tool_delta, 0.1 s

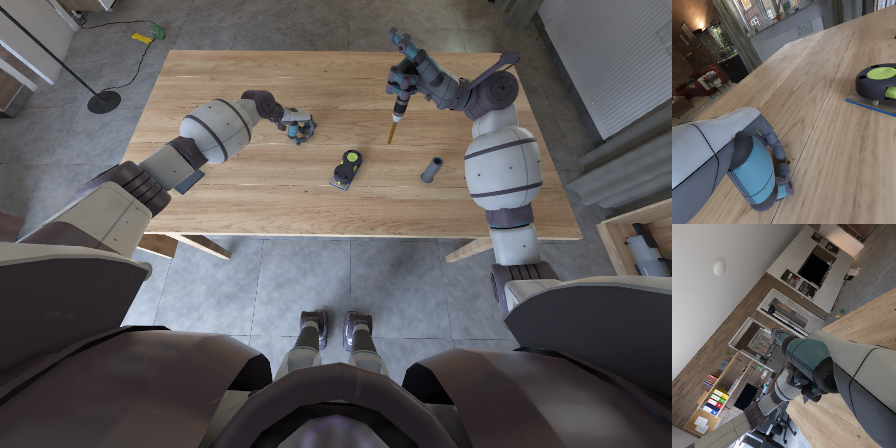R 102 343 438, -85 -4 -53, -53 0 85, 0, tips 85 116 98, 32 46 78, 7 44 72. L -127 742 665, 11 99 -7, -69 2 -72, 0, tips 25 -43 133, 27 -73 135, 9 -54 93. Base. Camera 1502, 0 93 36, 100 0 0

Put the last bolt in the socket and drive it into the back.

R500500500500499500500t498502500i500502497m500504497 L502501501t500500500i500500500m500500500
